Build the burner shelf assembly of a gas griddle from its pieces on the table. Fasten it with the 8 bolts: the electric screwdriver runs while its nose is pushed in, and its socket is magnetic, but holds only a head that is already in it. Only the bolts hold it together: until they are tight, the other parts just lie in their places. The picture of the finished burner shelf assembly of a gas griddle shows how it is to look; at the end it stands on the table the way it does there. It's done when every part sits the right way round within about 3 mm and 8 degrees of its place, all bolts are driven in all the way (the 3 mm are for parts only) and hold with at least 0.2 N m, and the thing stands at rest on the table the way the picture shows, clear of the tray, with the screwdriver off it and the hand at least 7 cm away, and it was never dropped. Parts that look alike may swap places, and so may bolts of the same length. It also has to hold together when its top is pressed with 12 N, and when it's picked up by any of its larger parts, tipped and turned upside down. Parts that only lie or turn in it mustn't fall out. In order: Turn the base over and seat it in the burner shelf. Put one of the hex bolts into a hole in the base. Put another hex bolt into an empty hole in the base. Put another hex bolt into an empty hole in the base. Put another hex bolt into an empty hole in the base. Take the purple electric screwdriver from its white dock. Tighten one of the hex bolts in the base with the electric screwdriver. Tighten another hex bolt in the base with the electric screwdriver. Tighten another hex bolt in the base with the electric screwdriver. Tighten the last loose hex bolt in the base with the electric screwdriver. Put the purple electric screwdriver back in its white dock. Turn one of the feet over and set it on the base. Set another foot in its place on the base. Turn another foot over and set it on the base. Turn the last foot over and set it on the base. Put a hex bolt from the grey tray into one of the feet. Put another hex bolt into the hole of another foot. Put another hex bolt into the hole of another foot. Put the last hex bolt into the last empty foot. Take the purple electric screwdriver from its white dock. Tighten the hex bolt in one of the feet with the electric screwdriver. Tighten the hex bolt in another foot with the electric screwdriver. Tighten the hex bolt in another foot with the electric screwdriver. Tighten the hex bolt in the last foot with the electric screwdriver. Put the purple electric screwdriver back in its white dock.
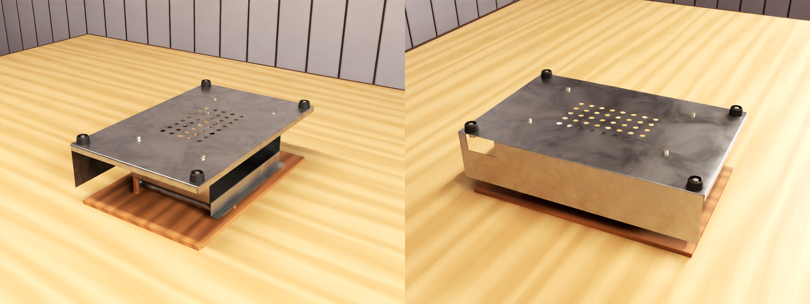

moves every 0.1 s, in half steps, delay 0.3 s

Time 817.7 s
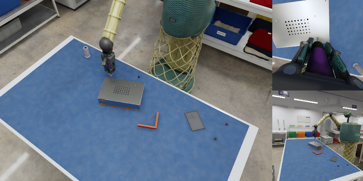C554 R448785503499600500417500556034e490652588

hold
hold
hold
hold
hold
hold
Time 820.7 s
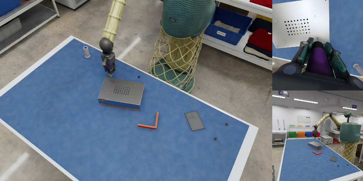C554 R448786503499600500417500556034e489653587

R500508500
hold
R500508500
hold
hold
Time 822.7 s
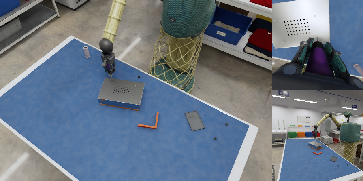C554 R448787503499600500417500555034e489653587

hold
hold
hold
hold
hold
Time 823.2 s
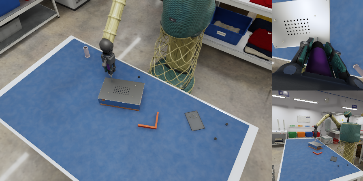C554 R448787503499600500416500555034e489653587

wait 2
R500500500
R500492500
R500488500
R500482498
R498474494
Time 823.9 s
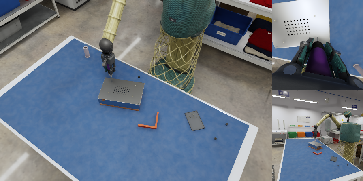C554 R447786503500600500417500555034e489653587

R497474492
R498484494
hold
hold
hold
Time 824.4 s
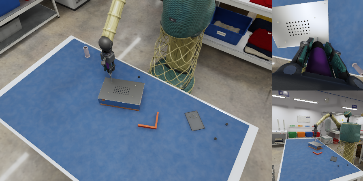C554 R447782502499600500417500556034e490652588

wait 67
R500490498500498502500
R501480492498494502500
R501480478496486502500
R499488460494480504500
R498498444492476507500
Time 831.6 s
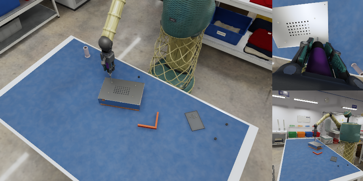C554 R447781501499600500416499555034e490651588

R498502436491474509500
R502500440493474512500
R501498450495476512500
R500498464495482510500
R499504480498488506500
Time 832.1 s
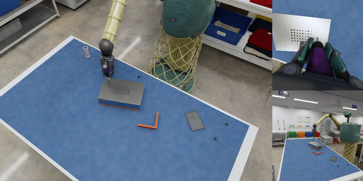C554 R446780488494600493407497536034e489655585

R501504492
R500500498498498502500
hold
R502494502500500500500
hold
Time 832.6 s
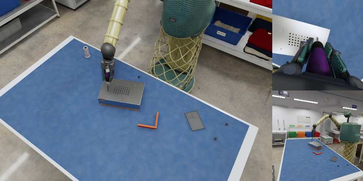C554 R446781481489599490403492524034e491659581

hold
hold
hold
hold
hold
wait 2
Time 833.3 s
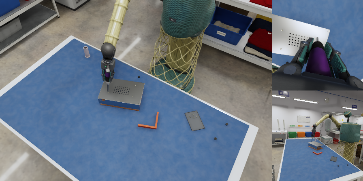C554 R446781481489599490403492524034e491659581

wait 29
R502500502
R504502506
R505504508
R504504506
R502506502
R500508500
R500508500
R500504500
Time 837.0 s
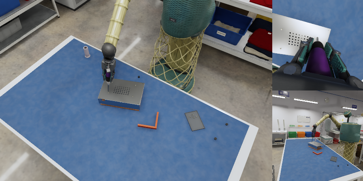C554 R447782482489599489403492524034e491658581

hold
hold
hold
hold
hold
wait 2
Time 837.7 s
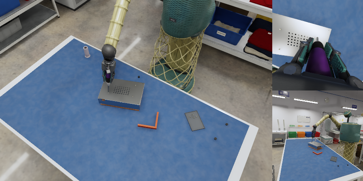C554 R447784482489599490403492524034e490660580

hold
hold
R502498500
R502500500
R500502500
R500502500
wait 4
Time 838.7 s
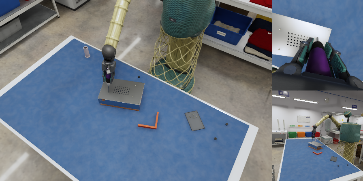C554 R447785482489599490403492524034e490660580

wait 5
R500498498
R498496498502500496500
R496494496504500494500
R494494494504500494500
R494496494504500494500
R494496494504500494500
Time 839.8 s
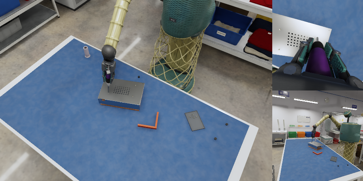C554 R447785482490599491403492524034e490661580

R493496492504500494500
R493496492504500494500
R492496494504500494500
R494496494504500494500
R494498496504500494500
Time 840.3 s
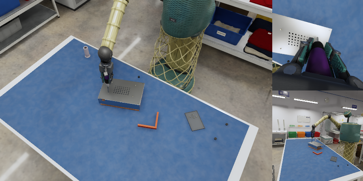C554 R445785480495600495403496524034e486665578

R496496496
hold
hold
hold
hold
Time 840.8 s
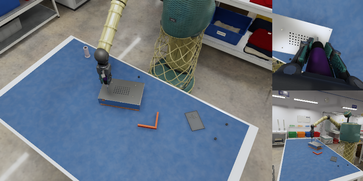C554 R443785478500600500403500524034e483670577

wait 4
R500498500
hold
R500498502
R500500502
hold
R502500500
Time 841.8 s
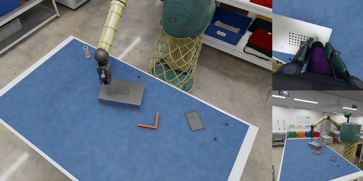C554 R443785478500600500403500524034e483670577

hold
hold
hold
hold
hold
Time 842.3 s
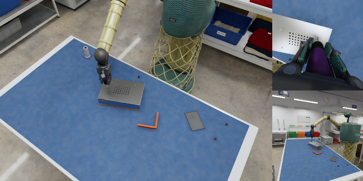C554 R443785478499600499403500524034e483670577

hold
hold
hold
hold
hold
R500498500
R500496500
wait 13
R500498502
hold
R502500500
hold
